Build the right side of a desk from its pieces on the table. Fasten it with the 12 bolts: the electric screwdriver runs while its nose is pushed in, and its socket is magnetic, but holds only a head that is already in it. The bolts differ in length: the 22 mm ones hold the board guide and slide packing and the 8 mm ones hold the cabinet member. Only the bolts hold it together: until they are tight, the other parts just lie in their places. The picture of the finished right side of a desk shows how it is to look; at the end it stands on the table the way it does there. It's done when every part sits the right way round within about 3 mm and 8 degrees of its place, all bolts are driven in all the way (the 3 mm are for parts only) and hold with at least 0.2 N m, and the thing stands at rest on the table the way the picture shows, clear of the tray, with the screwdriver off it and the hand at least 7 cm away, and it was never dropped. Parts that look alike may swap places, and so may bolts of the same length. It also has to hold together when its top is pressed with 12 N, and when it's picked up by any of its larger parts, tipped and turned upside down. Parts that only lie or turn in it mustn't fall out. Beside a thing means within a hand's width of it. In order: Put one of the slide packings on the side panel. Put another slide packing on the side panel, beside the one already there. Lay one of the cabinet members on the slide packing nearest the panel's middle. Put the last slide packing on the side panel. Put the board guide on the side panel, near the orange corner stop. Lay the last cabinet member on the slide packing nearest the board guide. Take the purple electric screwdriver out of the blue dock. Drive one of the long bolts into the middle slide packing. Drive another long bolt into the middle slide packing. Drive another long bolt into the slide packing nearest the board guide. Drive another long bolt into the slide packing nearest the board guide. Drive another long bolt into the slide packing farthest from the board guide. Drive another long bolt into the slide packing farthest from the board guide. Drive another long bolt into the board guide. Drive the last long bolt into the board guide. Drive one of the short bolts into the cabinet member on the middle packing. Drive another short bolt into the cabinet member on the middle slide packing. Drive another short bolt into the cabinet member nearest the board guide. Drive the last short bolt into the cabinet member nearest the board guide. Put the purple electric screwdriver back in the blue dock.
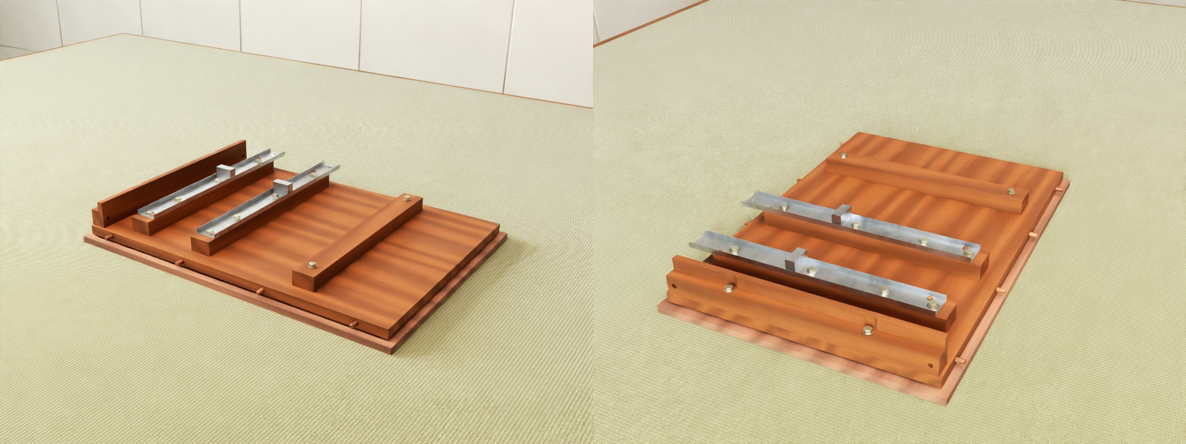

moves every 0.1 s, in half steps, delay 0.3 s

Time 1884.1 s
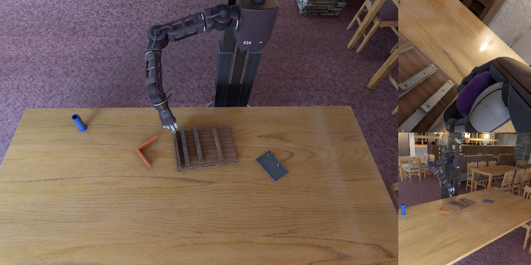C559 R472755412519598506536499407035t511515604i520562605m506562605r492533556l481534548e455691493

R502504502498500504500t501501500r500501500
Rt502501500r500501497
Rt502502500r500500498
Rt502501500r500499496
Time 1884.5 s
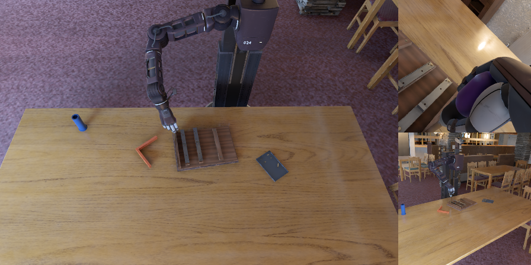C559 R472755411515599504536498407035t510515604i520562605m506563605r492534560l482533550e455690494

Rt501506499i500499500m500498499
Rt502512498i500495500m500495499l500500498
Rt502518496i500492499m499492498r500500497
Rl501500498
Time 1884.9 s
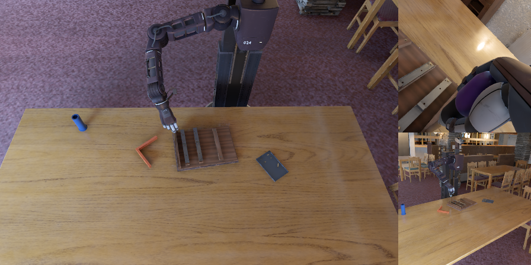C559 R472755412514599504537498407034t512516604i520562605m506562605r492534556l482533550e455690494

Rt500500501i500502500m500503501r500500501l500500501
Ri500505501
Ri500502501l500500502
R502504500t500508499i500497500m500497500r500500499l500500501
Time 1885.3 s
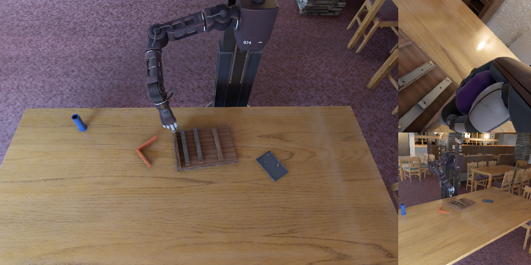C559 R472755412514599504537499407026t513518604i520556604m505557604r492534554l482533548e455690494

Rt501516497i500493499m500493499r500500498l500500498
Rt501520494i499492498m500491497r500500497l501500498
Rm500494498l501500498
R504502500t501520494i499494499m500493498r500500498l501500498
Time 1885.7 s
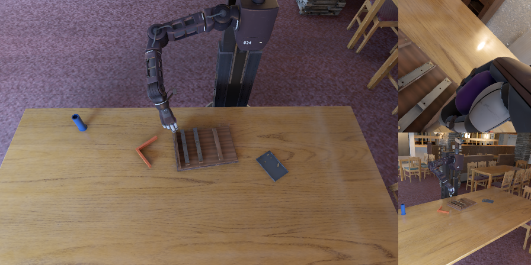C559 R472755412514599504536498407025t513518605i520556605m505557604r492534554l482533549e455690494

Rr500500498
R502502500r500500498l500500498
Rr500500498l500500498
Rr500500498
Rr500500498l500501498
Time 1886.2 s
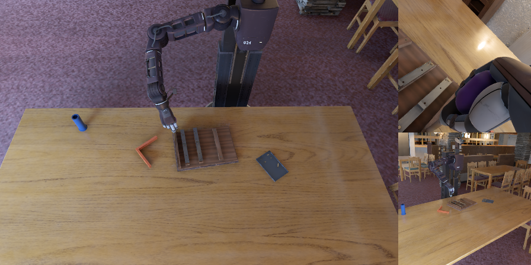C559 R472755412514599504537499407023t513519605i519553605m506555604r492533551l483533546e455690494

Rr500501498
hold
Rl500501499
Rr499501499
hold
Rr500501499
R502502500500496500500r500501499
R502502500500492500500
R504500500500486500500
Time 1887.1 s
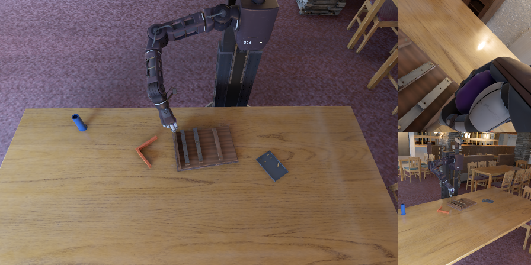C559 R472755412514599504537499407023t513519605i519553605m506555604r491535547l482535543e455690494

R504498500500480500500r500501500
R502496500500476500500
R502492500500478500500
R502490500500494500500
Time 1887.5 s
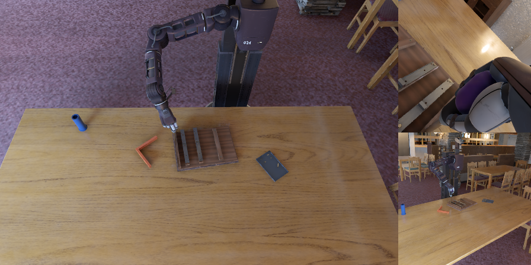C559 R472755412514599506544499410023t513519604i519554605m506555604r492536547l482535543e455691493

R502486500498508500500
R502482502498516500500m499493497
R502482502498516500500
R502488502
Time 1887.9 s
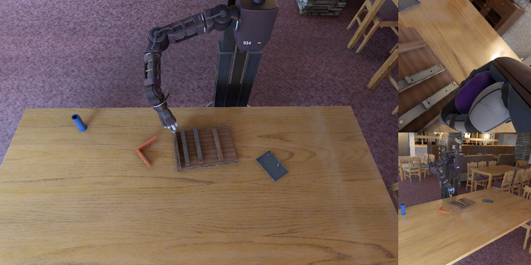C559 R472754411514599506548499413023t513519604i519554605m506555605r492536547l482535543e456691492

R504494500500504500500i500494498
Rt501519495
hold
hold
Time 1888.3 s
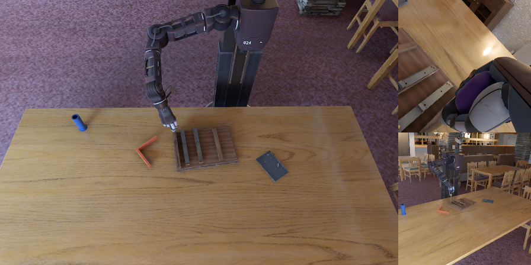C559 R472752411514599505543499410023t513520604i520554605m505555605r492536547l482535543e455690494

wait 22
Ri498494498
hold
hold
hold
hold
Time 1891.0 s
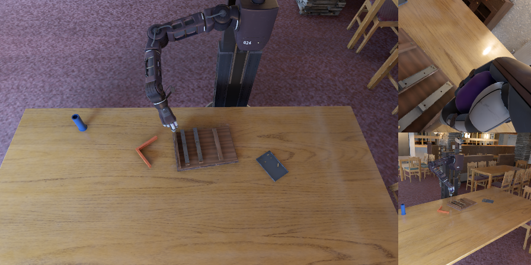C559 R472752411514599505543499410022t513520605i519554605m505556605r492536547l482535543e455690494

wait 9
Rt500519495
hold
hold
hold
Rt502518495m500492497
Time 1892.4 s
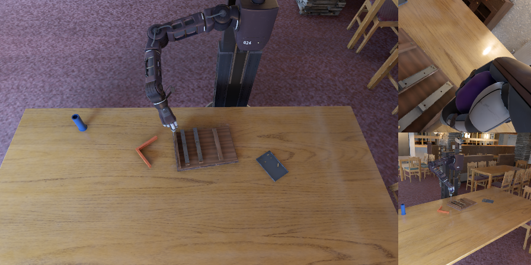C559 R472752411514599505543499410022t512520605i519554605m505556605r492536547l482535543e455690494

hold
hold
hold
hold
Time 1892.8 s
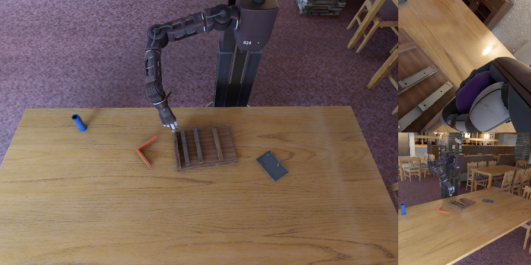C559 R472752411514599505543499410023t512520605i519554605m505556605r492536547l482535543e455690494

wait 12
Ri500493498
Rt501518495
hold
hold
hold
hold
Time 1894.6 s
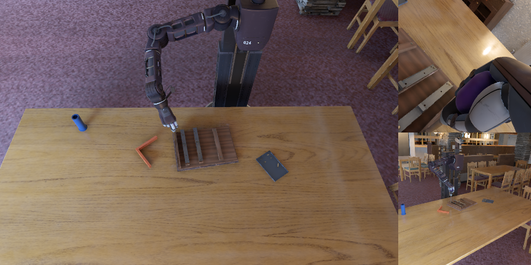C559 R472752411514599505543499410022t513520605i520554605m505556605r492536547l482535543e455690494

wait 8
Rt502518495
hold
hold
hold
hold
hold
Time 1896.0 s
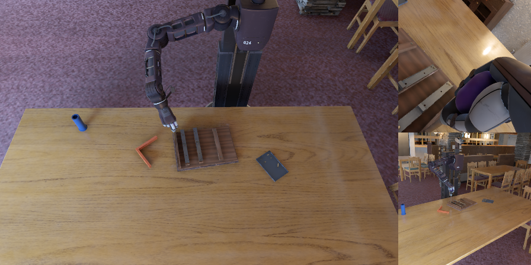C559 R472752411514599505543499410022t513520605i520554605m505556605r492536547l482535543e455690494

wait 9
Ri498493497
hold
hold
hold
hold
hold
R502492502
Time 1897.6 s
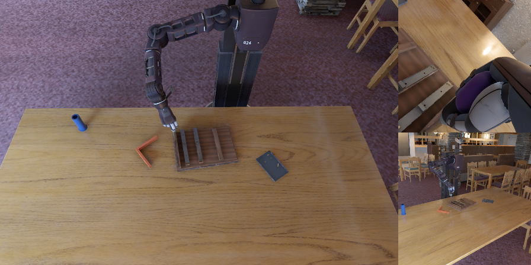C559 R472752411514599505543499410022t513520605i519554604m505556605r492536547l482535543e455690494

R502480502t501518495e500480500
R502462502e500462500
R502446502e500446500
R504438502e500440500
R502436502e500440500
R502442500e500446500
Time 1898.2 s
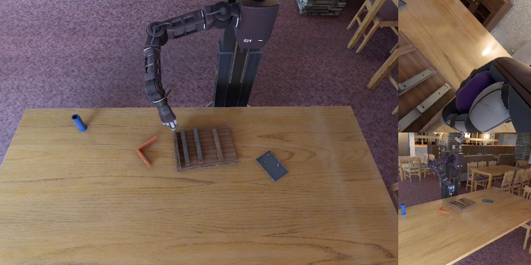C559 R472746411514599505543499410022t513520605i519554604m505556605r492536547l482535543e455684494

R502456502e502458500
R502476502m500492496
R502490502
Ri500493498
